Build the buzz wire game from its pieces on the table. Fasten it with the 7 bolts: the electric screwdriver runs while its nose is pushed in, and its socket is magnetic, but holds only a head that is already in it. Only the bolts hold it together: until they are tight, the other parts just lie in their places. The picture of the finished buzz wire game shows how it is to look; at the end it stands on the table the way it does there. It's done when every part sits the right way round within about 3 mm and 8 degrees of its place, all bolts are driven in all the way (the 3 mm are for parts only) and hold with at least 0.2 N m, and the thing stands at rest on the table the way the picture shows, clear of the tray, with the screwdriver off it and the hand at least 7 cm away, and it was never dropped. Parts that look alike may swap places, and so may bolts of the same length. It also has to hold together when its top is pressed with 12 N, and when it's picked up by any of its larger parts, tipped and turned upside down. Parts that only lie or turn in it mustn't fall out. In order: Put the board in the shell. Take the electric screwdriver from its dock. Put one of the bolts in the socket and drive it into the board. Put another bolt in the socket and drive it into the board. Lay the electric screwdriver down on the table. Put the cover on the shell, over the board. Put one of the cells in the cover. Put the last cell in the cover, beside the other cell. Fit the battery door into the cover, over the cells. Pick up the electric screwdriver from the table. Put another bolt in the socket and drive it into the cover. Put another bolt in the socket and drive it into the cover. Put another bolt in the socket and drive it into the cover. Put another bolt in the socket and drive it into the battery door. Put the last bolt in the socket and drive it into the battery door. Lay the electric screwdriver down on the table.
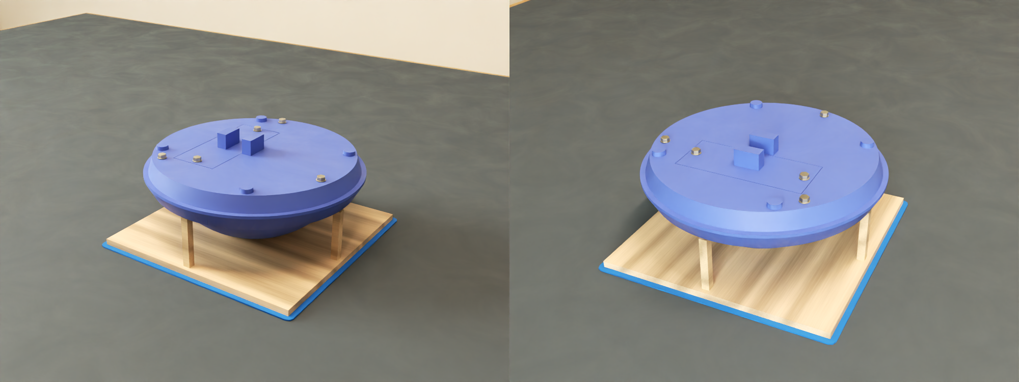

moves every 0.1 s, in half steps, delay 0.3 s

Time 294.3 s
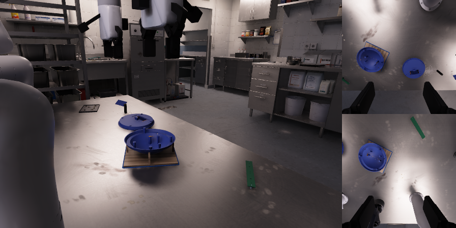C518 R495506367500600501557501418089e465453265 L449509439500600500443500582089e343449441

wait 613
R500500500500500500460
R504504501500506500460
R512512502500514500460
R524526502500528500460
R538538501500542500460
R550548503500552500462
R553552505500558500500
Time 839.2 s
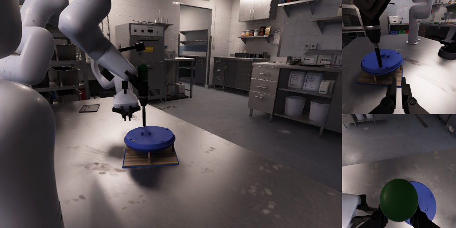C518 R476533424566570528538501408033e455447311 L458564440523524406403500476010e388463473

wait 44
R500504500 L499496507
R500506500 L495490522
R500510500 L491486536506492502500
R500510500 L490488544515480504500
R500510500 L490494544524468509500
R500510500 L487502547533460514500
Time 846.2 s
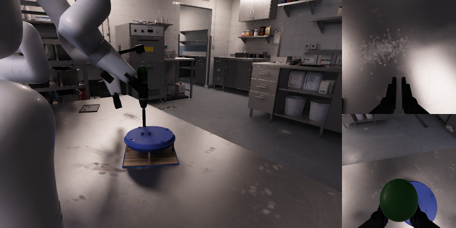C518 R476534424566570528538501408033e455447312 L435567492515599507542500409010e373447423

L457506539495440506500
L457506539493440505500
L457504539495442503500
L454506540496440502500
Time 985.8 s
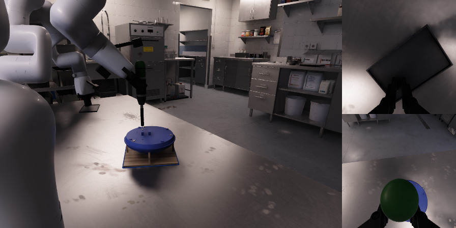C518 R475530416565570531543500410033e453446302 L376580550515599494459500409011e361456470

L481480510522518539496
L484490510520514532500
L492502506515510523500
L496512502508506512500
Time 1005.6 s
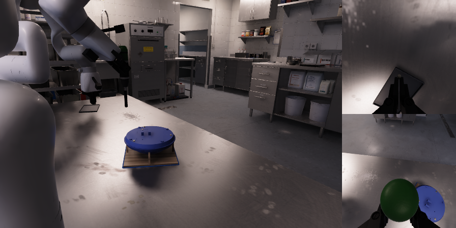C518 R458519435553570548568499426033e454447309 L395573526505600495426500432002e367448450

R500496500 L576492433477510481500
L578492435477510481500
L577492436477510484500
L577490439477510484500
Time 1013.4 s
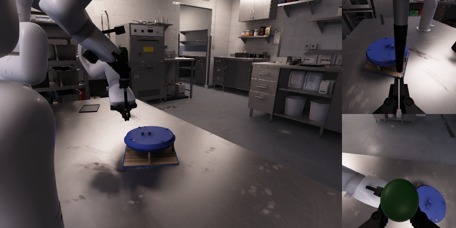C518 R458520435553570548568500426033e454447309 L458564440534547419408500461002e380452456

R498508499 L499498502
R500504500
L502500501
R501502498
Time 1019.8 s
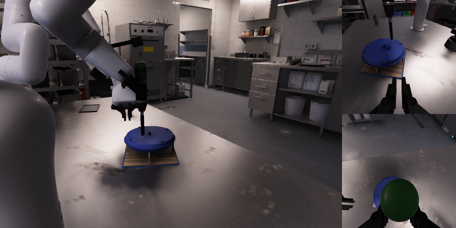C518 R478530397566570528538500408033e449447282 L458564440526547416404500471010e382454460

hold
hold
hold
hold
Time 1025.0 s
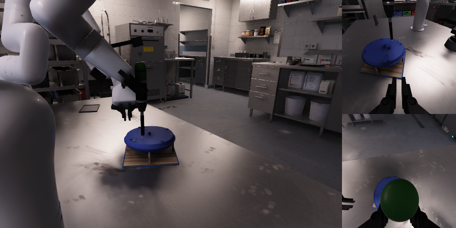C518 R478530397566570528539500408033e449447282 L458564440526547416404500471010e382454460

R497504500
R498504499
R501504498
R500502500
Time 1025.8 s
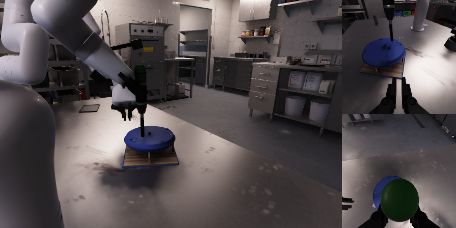C518 R478531397566570528538500408033e449447283 L458564440526547416404500471010e382454460

R501500498
hold
R502498501
hold
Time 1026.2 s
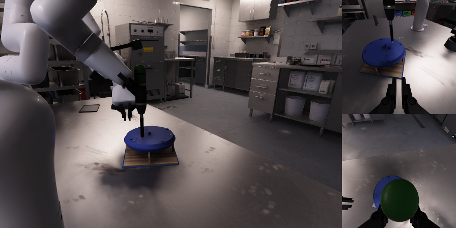C518 R478532397566570528539500408033e449447283 L458564440526547416404500471010e382454460

R500498500
R498500499
R498502499
R498504499
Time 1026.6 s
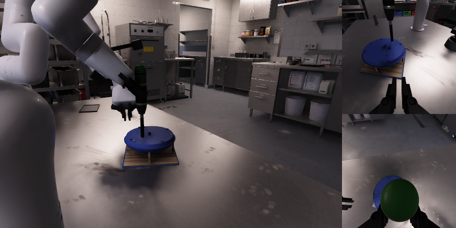C518 R478532397566570528539500408033e449447283 L458564440526547416404500471010e382454460

R500506500
R500504500
hold
hold
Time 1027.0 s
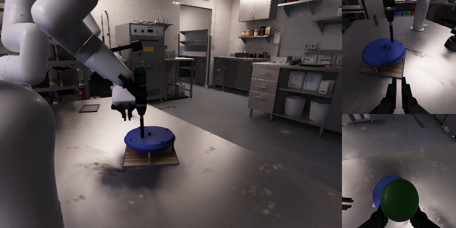C518 R478533397566570528539500408033e449447284 L458564440526547416404500471010e382454460

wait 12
R500502500 L499496504
R500506500 L496486515
R500510500 L491476526
R501512498 L482466537
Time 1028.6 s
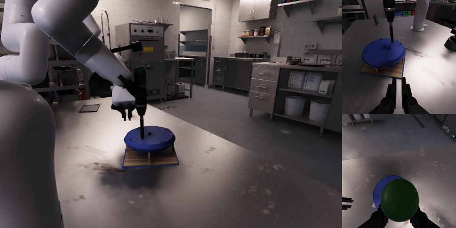C518 R478533397566570528539501408033e449447284 L458564440526547416404500471010e382454460

R501510498 L471458544
R501510498 L462452555
L458452554
R501510498 L462458549
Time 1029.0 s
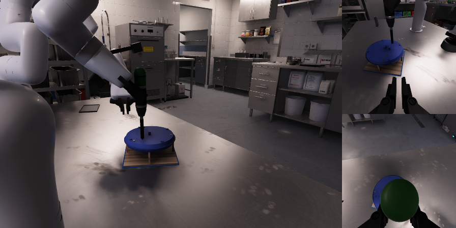C518 R478534397566570528539500408033e449447285 L455558446526547416405500470010e379452457

L469466537
R500510497 L480478525
R500510497 L488488511
R501512498
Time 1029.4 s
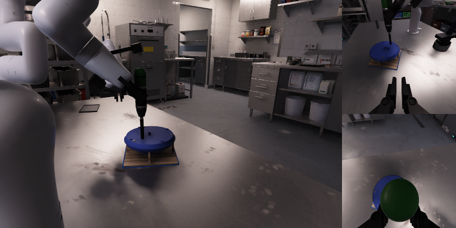C518 R478534397566570528539500408033e449447285 L447548457527547416405500470010e374449452

hold
R501512498 L501500498
hold
hold
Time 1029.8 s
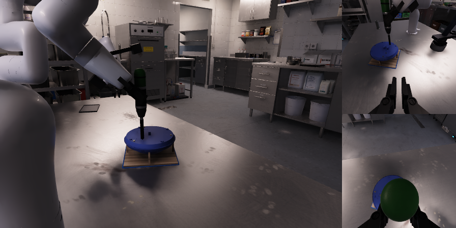C518 R478534397566569528539500408033e449447285 L445546460526547416405500470010e373449451

hold
hold
hold
hold
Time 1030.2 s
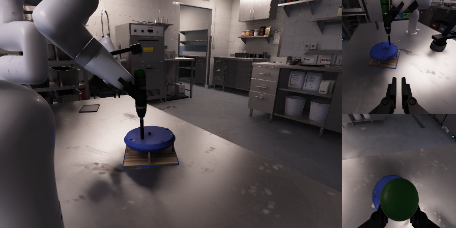C518 R478534397566569528539500408033e449447285 L445546459526547416404500470010e373449451

hold
hold
hold
hold
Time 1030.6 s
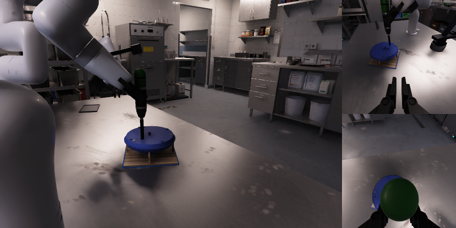C518 R478534397566569528539500408033e449447285 L445546460526547416404500471010e373449451

hold
hold
hold
hold
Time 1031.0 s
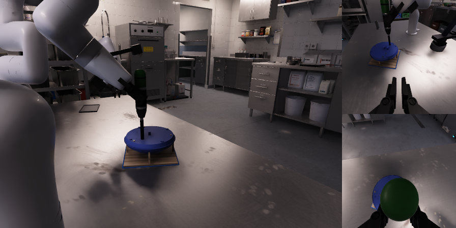C518 R478534397566569528538500408033e449447285 L445546460526547416404500471010e373449451

hold
hold
hold
hold
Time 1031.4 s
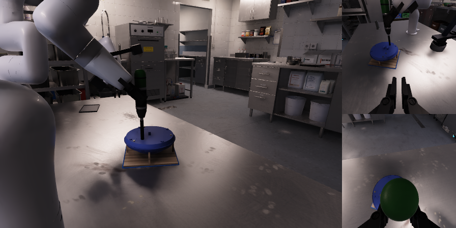C518 R478535397566569528539500408033e449447285 L445546459526547416404500471010e373449451

R500508497
hold
hold
hold
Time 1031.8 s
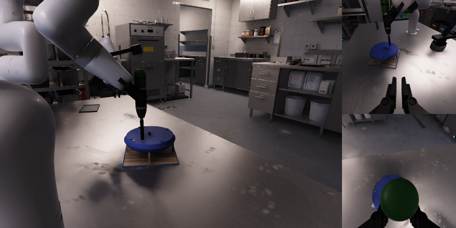C518 R478535397566569528539500408033e449447285 L445546460526547416404500470010e373449451

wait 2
R500506497
R500500497
R501498498499496502500
R501498498497492500500
R501498498497492500500
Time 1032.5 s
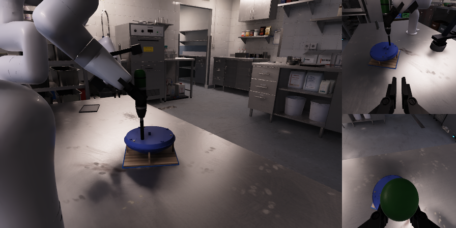C518 R478535397566569528539500408033e449447285 L445546460526547416404500471010e373449451

R498498499
hold
hold
hold
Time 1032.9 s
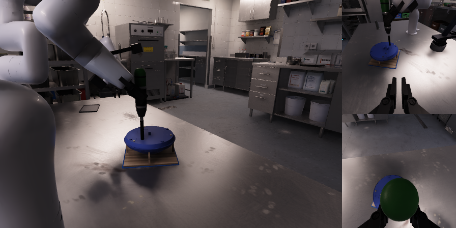C518 R478534397565569531543501410033e449447283 L445546460526547416404500470010e373449451

hold
R500496500
R501492498
R501486498
R500480500
R499480502
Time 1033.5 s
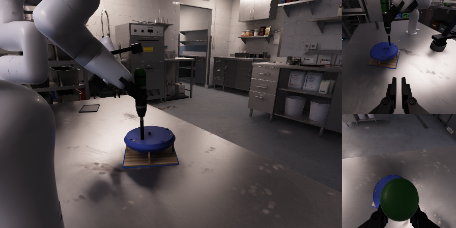C518 R478534397565569531543501410033e449447283 L445546460526547416404500471010e373449451

R500480503
R502486501
R499492502
hold
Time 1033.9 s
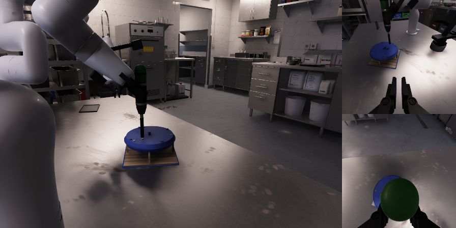C518 R478531396565570530543499410033e449447281 L445546460526547416404500470010e373449451

hold
hold
hold
hold
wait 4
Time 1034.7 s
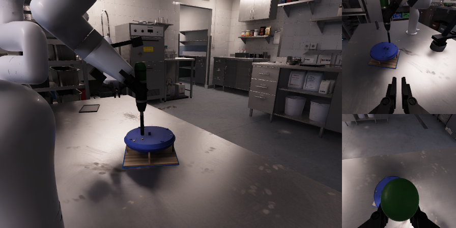C518 R478530397565570530543499410033e449448281 L445546460526547416404500470010e373449451

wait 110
R503498500502502501500
R510498498499506504500
R524498494495512512500
R541498488492520522500
R558500481489530532500
R568502478491534539500
R575502476491538542500
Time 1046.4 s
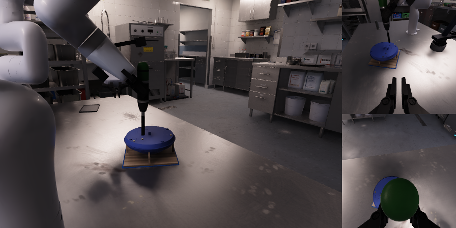C518 R480530396563573526539500408033e449447281 L445546460526547416404500470010e373449451

R575500476494540545500
R575500479498540546500
R576502480503540544500
R576502480505540544500
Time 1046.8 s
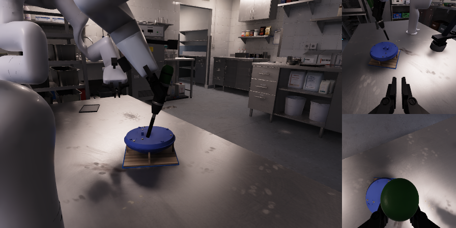C518 R495530391544589507514500401033e453446286 L445546460526547416404500470010e373449451

R581498481507542545500
R582498483510540545500
R578504482515540541500
R580514479519540539500
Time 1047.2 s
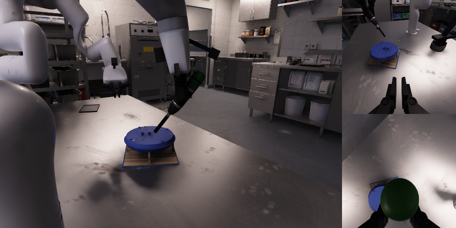C518 R511531387513599499484501401033e458446294 L445546459526547416404500470010e373449451

R579534477522540539500
R575552479523538538500
R568568481523534532500
R562578482522532526500
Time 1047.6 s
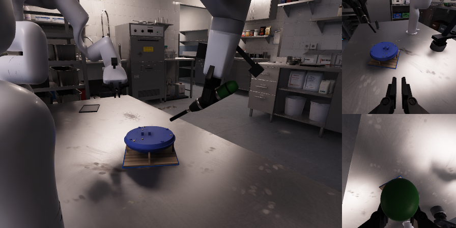C518 R529532383481598510454501411033e466447305 L445546459526547416404500470010e373449451

R551584485520528522500
R549586488519526518500
R543586489518522515500
R536580491518520513500e557542532
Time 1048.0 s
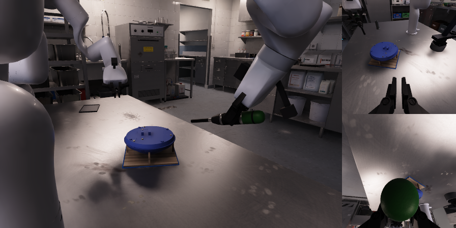C518 R545548378463586536431500427033e481453318 L445546459526547416404500471010e373449451

R528574492514516512500
R517562496509512508500
R507552498506506502500
R501548498503504503500
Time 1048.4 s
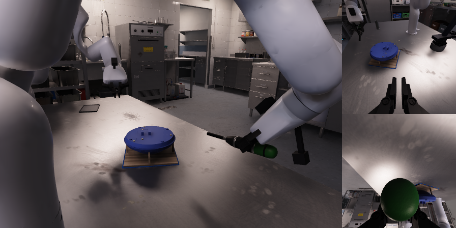C518 R554564376461577551421501438033e491460323 L445546459526547416404500471010e373449451

R501538498502502501500
R503524500
hold
R497502500
